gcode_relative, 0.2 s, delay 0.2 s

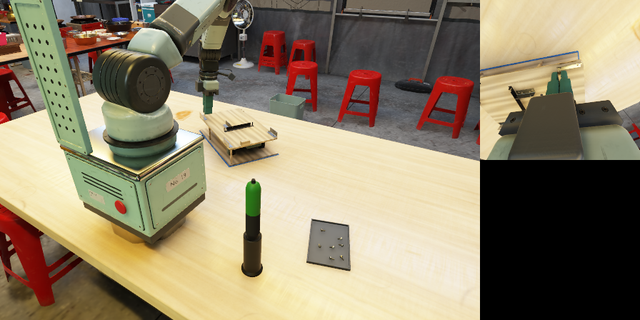R 482 167 106, -8 4 -100, 54 84 -1, 6. Camera -430 -567 579, 72 46 -51, 54 -84 -1

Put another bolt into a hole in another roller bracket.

G91 G1 X-0.1 Y0.5 Z-2.5 A0.0 B-0.2 C0.0 S0.0
